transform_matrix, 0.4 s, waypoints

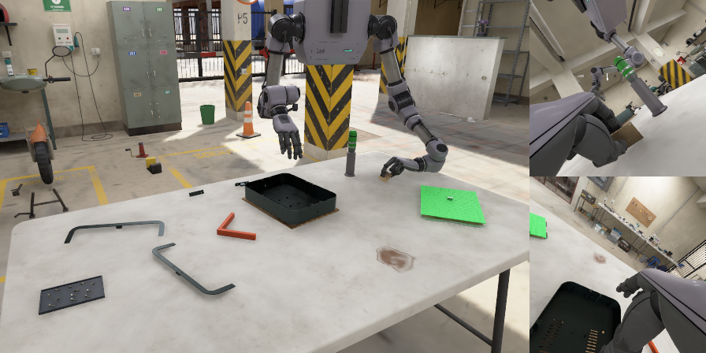R 401 -269 213, 9 2 -100, 98 17 9, 96, tips 15 -12 123, 26 105 124, 5 106 125, -16 106 122, -40 102 103. L 251 199 26, -4 -74 -68, 3 67 -74, 1, tips 15 -40 123, 21 -56 124, 5 -56 124, -12 -43 56, -28 -40 51. Base. Camera 1694 -615 641, -91 18 -37, 19 98 -1
right matrix: -0.174 0.981 0.086 0.401 0.985 0.173 0.017 -0.269 0.002 0.087 -0.996 0.213; gripper: 0.096; thumb: 0.015 -0.012 0.123; index: 0.026 0.105 0.124; middle: 0.005 0.106 0.125; ring: -0.016 0.106 0.122; little: -0.040 0.102 0.103
left matrix: -0.999 0.032 -0.041 0.251 0.052 0.675 -0.736 0.199 0.004 -0.737 -0.675 0.026; gripper: 0.001; thumb: 0.015 -0.040 0.123; index: 0.021 -0.056 0.124; middle: 0.005 -0.056 0.124; ring: -0.012 -0.043 0.056; little: -0.028 -0.040 0.051
base: 0.000 0.000 0.000

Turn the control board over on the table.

left matrix: -0.999 0.032 -0.041 0.251 0.052 0.675 -0.736 0.199 0.004 -0.737 -0.676 0.026; gripper: 0.002; thumb: 0.015 -0.039 0.122; index: 0.021 -0.057 0.125; middle: 0.005 -0.057 0.124; little: -0.028 -0.041 0.051
